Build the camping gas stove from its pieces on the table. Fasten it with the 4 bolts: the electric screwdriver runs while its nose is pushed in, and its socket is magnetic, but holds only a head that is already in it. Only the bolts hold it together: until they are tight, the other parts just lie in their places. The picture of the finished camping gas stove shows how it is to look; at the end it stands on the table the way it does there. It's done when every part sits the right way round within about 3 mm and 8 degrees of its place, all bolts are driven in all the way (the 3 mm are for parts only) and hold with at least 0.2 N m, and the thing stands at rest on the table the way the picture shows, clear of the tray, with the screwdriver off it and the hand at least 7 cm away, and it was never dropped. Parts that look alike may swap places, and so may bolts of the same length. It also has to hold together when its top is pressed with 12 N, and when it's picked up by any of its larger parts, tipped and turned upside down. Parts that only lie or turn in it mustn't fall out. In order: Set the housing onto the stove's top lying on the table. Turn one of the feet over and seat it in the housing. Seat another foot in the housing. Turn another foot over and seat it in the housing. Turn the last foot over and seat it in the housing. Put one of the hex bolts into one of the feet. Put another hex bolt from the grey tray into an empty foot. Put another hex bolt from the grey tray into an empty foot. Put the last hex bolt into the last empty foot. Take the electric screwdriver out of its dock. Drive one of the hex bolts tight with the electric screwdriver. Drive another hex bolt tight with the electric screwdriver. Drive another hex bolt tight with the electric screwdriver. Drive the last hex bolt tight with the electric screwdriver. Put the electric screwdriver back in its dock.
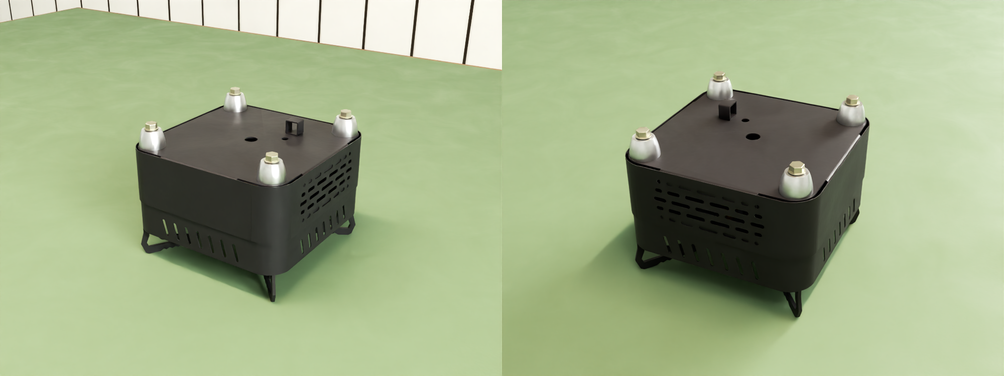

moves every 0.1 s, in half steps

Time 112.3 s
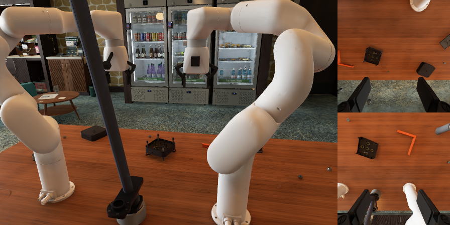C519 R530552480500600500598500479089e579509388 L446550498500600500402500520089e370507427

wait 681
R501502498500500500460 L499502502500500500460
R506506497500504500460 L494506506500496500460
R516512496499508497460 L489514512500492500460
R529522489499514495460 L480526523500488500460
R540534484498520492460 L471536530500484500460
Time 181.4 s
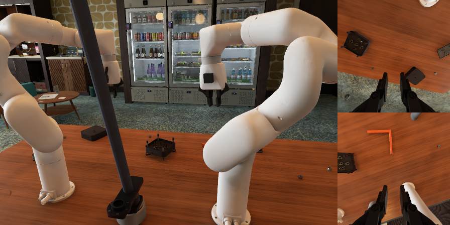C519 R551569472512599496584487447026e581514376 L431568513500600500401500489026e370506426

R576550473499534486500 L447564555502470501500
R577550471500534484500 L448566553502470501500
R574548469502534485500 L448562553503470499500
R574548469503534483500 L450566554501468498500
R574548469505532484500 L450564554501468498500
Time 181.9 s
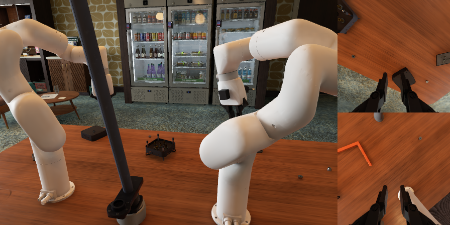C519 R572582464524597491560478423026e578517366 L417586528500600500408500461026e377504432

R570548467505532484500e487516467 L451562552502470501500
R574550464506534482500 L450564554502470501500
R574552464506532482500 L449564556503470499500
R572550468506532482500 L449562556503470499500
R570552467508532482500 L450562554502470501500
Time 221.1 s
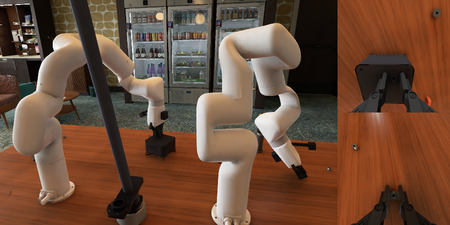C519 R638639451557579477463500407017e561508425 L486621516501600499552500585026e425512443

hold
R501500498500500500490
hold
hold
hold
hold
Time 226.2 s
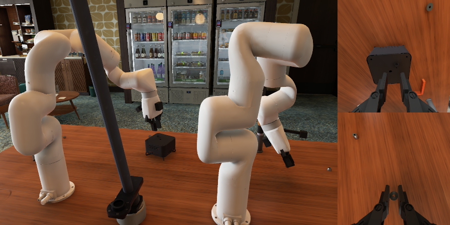C519 R623626455540587471459489409017e562504401 L484609513519598496557493582026e408506444

R406474538491510536500e504500498 L489472482495512465500
R404474541491510539500 L488476481495512465500
R406472542491510539500 L487476483498510464500
R408472546492510537500 L488474481498510464500e423500506
R408472551494510538500 L486472480498510464500
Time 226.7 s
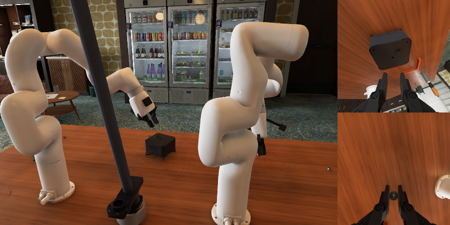C519 R597619466507592463459468414017e561504405 L481601508549586490560475576026e387504444

R411474545494510538500 L488474481498510464500
R409474542494510538500 L489474482500508465500
R403476539494510538500 L488472484500508465500
R403478532495510536500 L489472480500510465500
R402476526497510537500 L485472482501508463500
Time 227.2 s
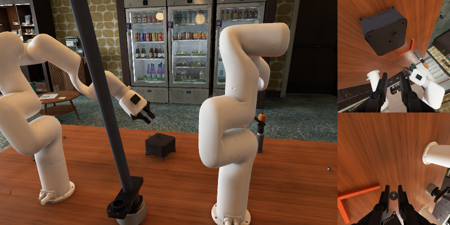C519 R571612476472587459466451420017e556505415 L478594503574565484554456571026e367508447

R402474522497510537500 L488472481502506464500
R400474516496510539500 L488472481502506464500e419548520
R401472512496510539500 L488474484501506466500
R398472508497512537500 L493476484501504466500
R400472509497512537500 L501480482503504471500
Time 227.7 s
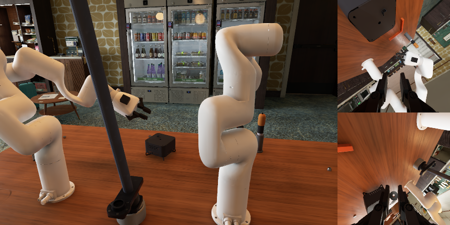C519 R544604480441570460479439424017e554505418 L475586498591538481540438567026e346521452

R402474510497512537500 L508486486501502478500
R401474514497512537500 L514492487501502482500
R403474520499514537500 L518500489
R401474523498514538500 L520502493500500496500
R406474526498512536500 L516502496
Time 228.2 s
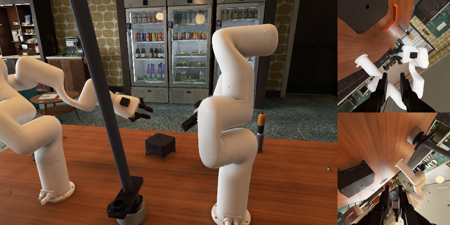C519 R517596484417545466493433426017e552506421 L479585495594526480533432566026e341528460

R407474529499512534500 L510502499
R414476529499512530500e475508520
R425480521498510524500
R437484517499508518500
R455490513499506509500
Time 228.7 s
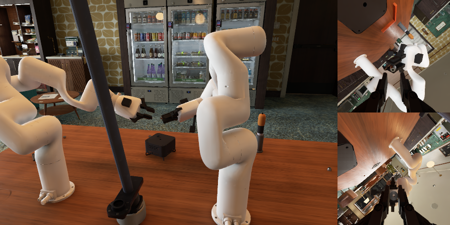C519 R495589490407523473504432427017e546508426 L480585495595526480532432566026e342529462

R470496508
R485498505499502502500
R493500500
hold
hold
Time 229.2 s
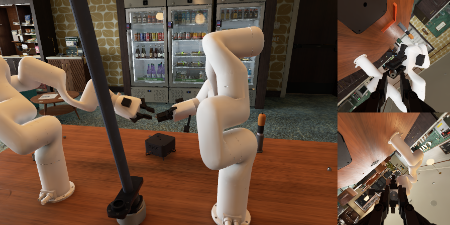C519 R491589491406521474505431428017e545508426 L480585495595526480532432566026e342529462

hold
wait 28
L503502499
L508504498
L512504495
L516504496e504510525
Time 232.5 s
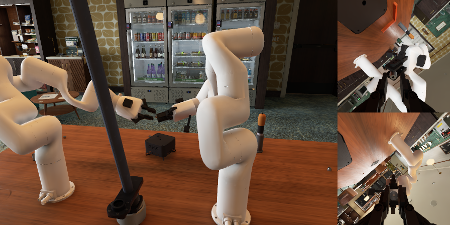C519 R491589491406521474505431428017e545508426 L482586494595526480532432566026e342529464

L517506494
L515506495
L509502496
hold
hold
L500500500
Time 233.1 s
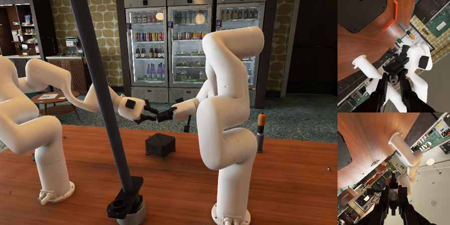C519 R491589491406521474505431428017e545508426 L485587493595526480532432566026e343531468

L500500500499500502485
hold
hold
hold
hold
